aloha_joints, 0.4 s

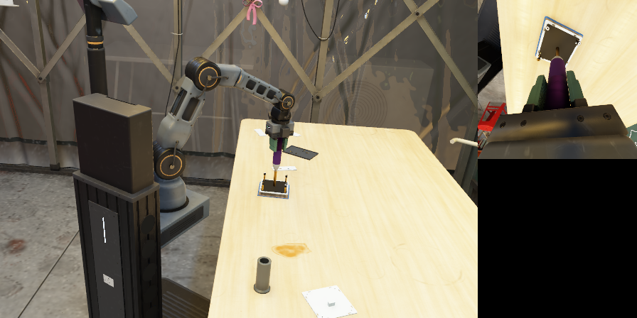R joints 30 18 98 0 64 -90, 447 -227 951, 1 1 -100, 86 -51 0, 32. Torso joints 405. Base. Camera -990 -941 1613, 77 48 -41, 54 -84 5
[0.531, 0.314, 1.718, 0.001, 1.111, -1.568, 0.34, 0.405, 0.000, 0.000, 0.000]

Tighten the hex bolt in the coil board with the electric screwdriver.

[0.531, 0.286, 1.768, -0.003, 1.061, -1.564, 0.00, 0.405, 0.000, 0.000, 0.000]
